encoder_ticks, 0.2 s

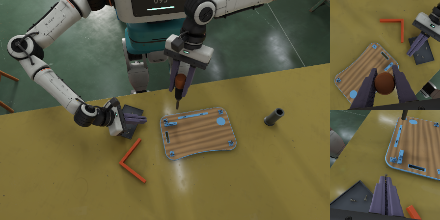R joints 77 53 -96 92 -53 59 -78, 446 -128 52, -13 69 -71, 99 17 -2, 2. L joints 121 24 -98 104 -75 74 -136, 456 10 280, 29 -20 -94, -57 -82 0, 35. Torso joints 304. Base. Camera 806 -93 871, -43 7 -90, 16 99 0
2926,2653,958,3092,1447,2714,1157,2,3430,2325,937,3228,1195,2892,505,35,304,0,0,2048

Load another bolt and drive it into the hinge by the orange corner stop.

2792,2630,1054,2990,1629,2746,959,0,3425,2262,946,3184,1193,2892,526,25,304,0,0,2048
